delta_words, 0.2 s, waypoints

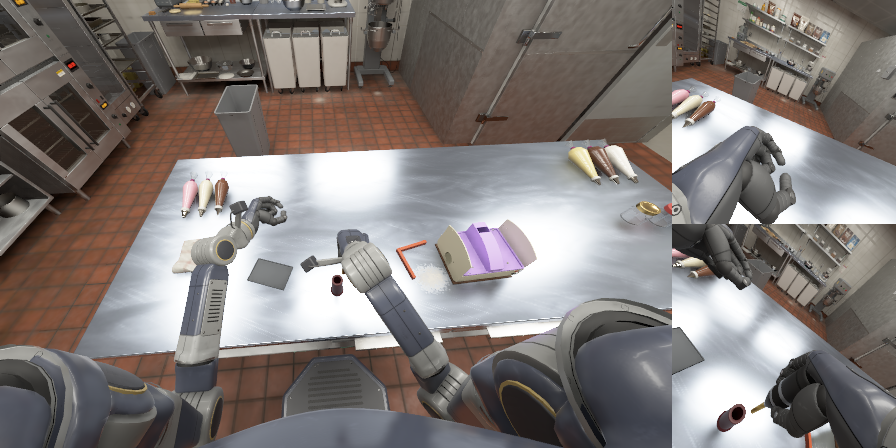R 23 554 297, -3 100 7, -7 -7 99, 27, tips 14 26 124, 24 68 125, 5 68 125, -10 43 56, -22 42 51. L -150 509 427, 76 49 42, 49 0 -87, 4, tips 17 -33 107, 18 -60 108, 6 -44 74, -10 -41 66, -22 -39 59. Base. Camera 802, 0 80 59, 100 0 0

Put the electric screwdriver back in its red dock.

R left 20 down 1 near 5 tipaway 0 close 15t504531489i497483494m500485494r500500500l501499501 L right 0 close 1t500500500i500500500m500500500r500500499l500500500 B500500500
